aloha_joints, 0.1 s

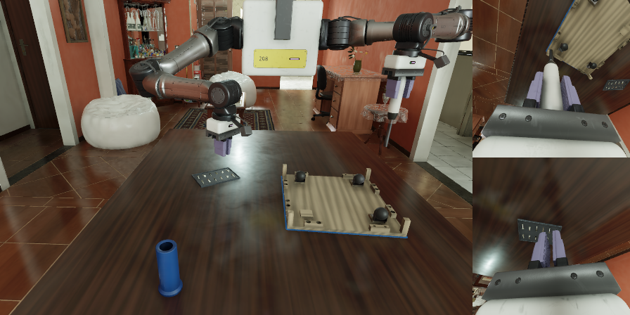R joints 60 43 -75 105 -112 94 9, 481 -209 146, -4 -5 -100, 77 -63 0, 9. L joints 99 63 -99 119 93 -87 -109, 448 300 317, 1 -1 -100, 26 -97 1, 30. Torso joints 377. Base. Camera 1295 -159 466, -92 -1 -39, -1 100 1
[1.728, 1.091, -1.719, 2.072, 1.628, -1.526, -1.906, 0.32, 1.045, 0.745, -1.313, 1.837, -1.953, 1.633, 0.163, 0.10, 0.377, 0.000, 0.000, 0.000]

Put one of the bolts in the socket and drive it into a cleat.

[1.730, 1.091, -1.719, 2.071, 1.629, -1.528, -1.907, 0.01, 0.975, 0.828, -1.323, 1.925, -1.967, 1.636, 0.300, 0.10, 0.377, 0.000, 0.000, 0.000]
